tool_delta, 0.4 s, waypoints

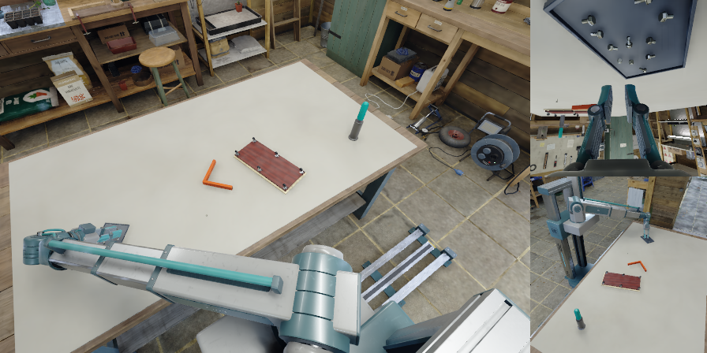R -538 848 400, 33 75 57, -87 0 50, 17. Base. Camera 902, 0 79 61, 100 0 0

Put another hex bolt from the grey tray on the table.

R505516500447477451500
